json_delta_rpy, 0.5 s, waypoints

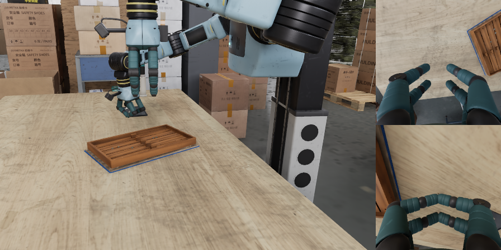R 461 -186 46, -13 -11 -98, 64 -77 0, 0, tips 19 -5 109, 19 4 109, -19 5 109, -19 -5 108. L 393 338 276, 0 0 -100, 0 -100 0, 29, tips 19 22 130, 19 -23 131, -19 -23 131, -19 23 131. Base. Camera 371 980 411, -10 -94 -32, -99 10 2

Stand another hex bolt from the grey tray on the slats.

{"right": {"position": {"x": -10.4, "y": 202.9, "z": 1.9}, "rotation": {"roll": 0.0, "pitch": -0.2, "yaw": -5.8}, "thumb": {"thumb_x": 0.0, "thumb_y": 9.0, "thumb_z": -7.1}, "index": {"index_x": 0.0, "index_y": -13.7, "index_z": -12.1}, "middle": {"middle_x": 0.0, "middle_y": -14.0, "middle_z": -12.0}, "ring": {"ring_x": 0.0, "ring_y": 13.8, "ring_z": -11.9}}, "left": {"position": {"x": -0.1, "y": 0.6, "z": -0.2}, "thumb": {"thumb_x": 0.0, "thumb_y": 0.7, "thumb_z": 0.1}, "index": {"index_x": 0.0, "index_y": 0.7, "index_z": 0.0}, "middle": {"middle_x": 0.0, "middle_y": 0.4, "middle_z": -0.1}, "ring": {"ring_x": 0.0, "ring_y": -0.4, "ring_z": -0.1}}, "base": {"forward": 0.2, "left": 0.1, "turn_left": 0.0}}
